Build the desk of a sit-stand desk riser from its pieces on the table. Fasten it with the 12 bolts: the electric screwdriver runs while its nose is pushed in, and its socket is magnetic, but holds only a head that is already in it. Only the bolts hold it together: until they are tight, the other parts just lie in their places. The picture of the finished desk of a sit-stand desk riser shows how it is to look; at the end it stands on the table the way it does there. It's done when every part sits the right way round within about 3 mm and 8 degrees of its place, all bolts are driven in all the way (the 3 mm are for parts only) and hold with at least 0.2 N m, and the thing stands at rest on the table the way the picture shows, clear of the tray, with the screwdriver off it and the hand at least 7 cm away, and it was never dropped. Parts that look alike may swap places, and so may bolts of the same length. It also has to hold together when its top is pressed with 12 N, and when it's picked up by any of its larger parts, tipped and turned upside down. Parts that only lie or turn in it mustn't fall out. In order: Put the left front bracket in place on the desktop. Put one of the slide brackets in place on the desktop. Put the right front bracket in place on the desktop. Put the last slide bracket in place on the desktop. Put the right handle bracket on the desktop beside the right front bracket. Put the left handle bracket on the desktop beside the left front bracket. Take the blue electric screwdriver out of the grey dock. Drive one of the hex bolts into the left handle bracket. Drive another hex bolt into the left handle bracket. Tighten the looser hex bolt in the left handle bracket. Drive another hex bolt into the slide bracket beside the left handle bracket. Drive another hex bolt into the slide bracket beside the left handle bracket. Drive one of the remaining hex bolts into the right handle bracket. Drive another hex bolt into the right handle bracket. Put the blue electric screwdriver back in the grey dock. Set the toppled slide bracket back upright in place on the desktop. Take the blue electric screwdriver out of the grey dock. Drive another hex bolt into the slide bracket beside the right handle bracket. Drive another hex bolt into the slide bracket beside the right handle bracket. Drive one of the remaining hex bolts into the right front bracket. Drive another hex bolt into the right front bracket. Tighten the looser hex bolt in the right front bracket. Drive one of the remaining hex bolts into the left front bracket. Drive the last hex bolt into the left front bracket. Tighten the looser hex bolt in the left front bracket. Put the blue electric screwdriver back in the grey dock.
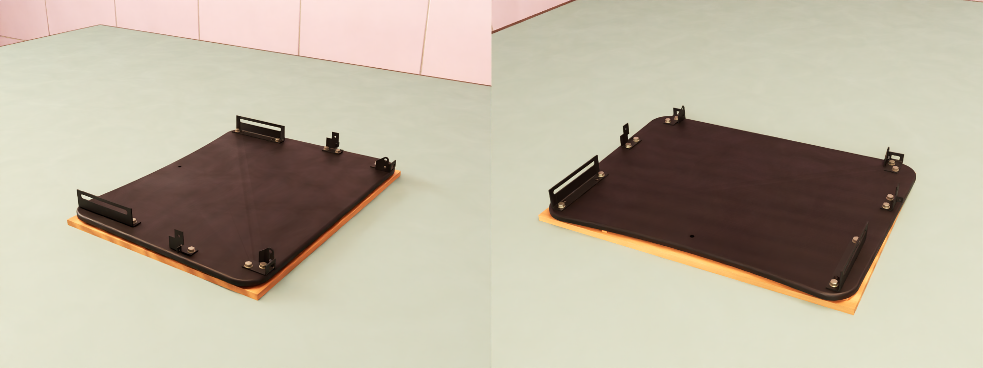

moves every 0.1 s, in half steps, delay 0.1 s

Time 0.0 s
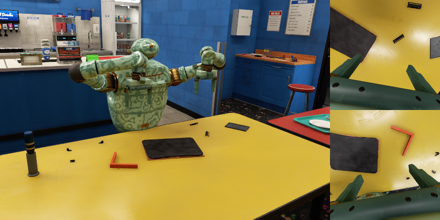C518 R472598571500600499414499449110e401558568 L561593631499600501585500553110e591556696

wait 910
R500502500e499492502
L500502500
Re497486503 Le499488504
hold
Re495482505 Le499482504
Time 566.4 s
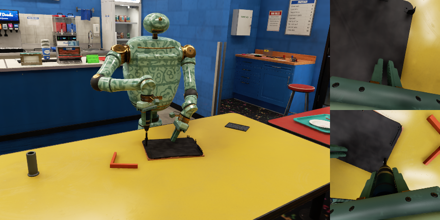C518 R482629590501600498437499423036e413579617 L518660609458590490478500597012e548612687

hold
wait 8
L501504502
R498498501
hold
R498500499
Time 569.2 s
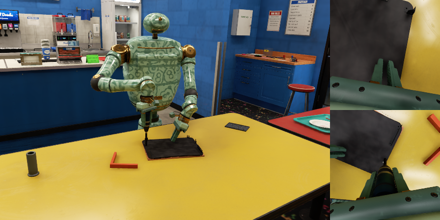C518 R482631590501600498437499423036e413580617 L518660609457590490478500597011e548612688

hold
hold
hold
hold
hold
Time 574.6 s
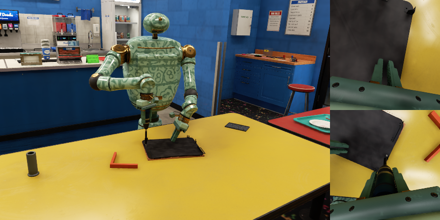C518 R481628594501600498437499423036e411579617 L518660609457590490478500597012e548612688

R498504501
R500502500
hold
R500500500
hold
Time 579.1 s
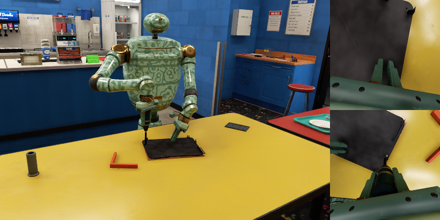C518 R481631594501600498437499422036e411580618 L518660609457590490478500597012e548612688

hold
hold
hold
hold
hold
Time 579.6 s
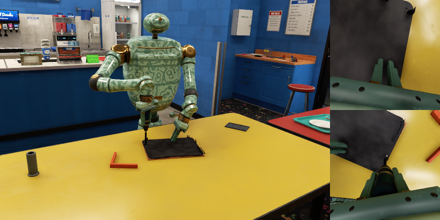C518 R481631594501600498437499422036e410580618 L518660609457590490478500597012e548612688

hold
hold
hold
hold
hold
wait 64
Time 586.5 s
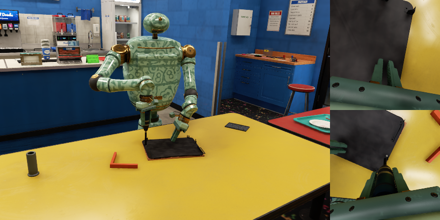C518 R481631594501600498437499423036e411580618 L518660609457590490478500597012e548612688

hold
hold
hold
hold
hold
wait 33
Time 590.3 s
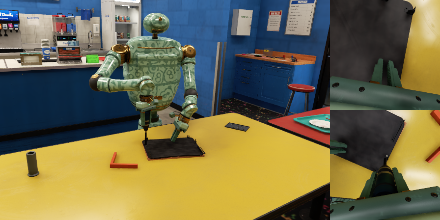C518 R481631594501600498437499423036e411580618 L518660609457590490478500597012e548612688

hold
hold
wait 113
R500502500
R500490500
R502474499
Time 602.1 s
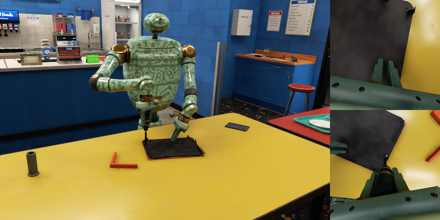C518 R481631594501600498437499423036e411580618 L518660609457590490478500597012e548612688

R508444500
R511426503
R509450502
R502482501 L501502502
R500496500 L501494502
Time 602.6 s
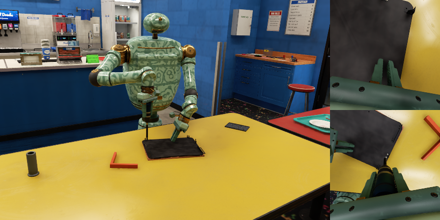C518 R483619594501600498437499423036e411573614 L518660609457590490478500597012e548612688

L503484503
L514470513497504497500
L531466525494508493500
L557474541493514489500
L575484556491520488500
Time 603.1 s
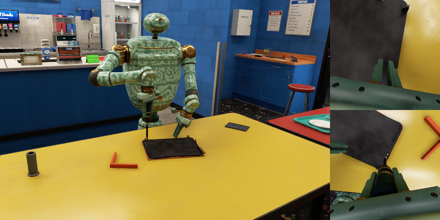C518 R483619594501600498437499423036e412573614 L523654613460591489482504598012e550614690

L584492566490522486500
L587496568490522484500
L587496568491522482500
L586496566491524484496
L586498566491524484500e551498567
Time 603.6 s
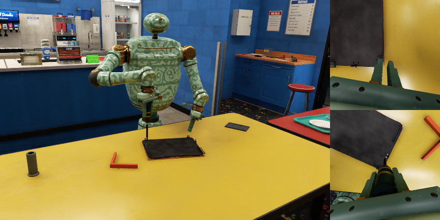C518 R483619594501600498437499423036e412573614 L545652630472595486503515599008e565618707

L588502565493524483500
L588502565495524481500
L590500567495524481500e546486571
L590498567493524483500
L588498565495524483500
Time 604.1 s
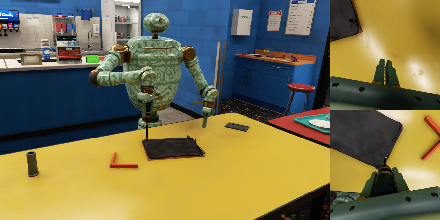C518 R483619594501600498437499423036e412573614 L569652648485598484528519594006e579616727

L586498566497522482500e532476572
L586500566497522482500
L585502568497524482500
L585502568497524482500e516468574
L586506566497522482500
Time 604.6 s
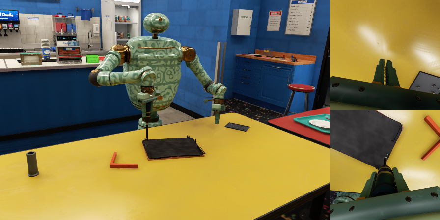C518 R483619594501600498437499423036e411573614 L593652667497598482551517584006e588608748

L586512564499522480500
L587520563501522479500e497476557
L585524562501522481500
L581524561501522481500
L573520555500520484500
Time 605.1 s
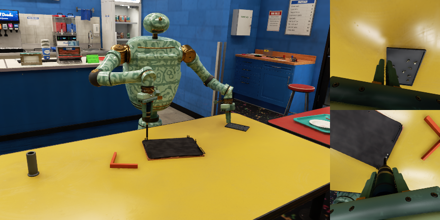C518 R483619594501600498437499423036e411573614 L616656684511597480570507571006e589601764

L553512542501514487500
L530506527502508491500e493498514
L514502513
hold
hold
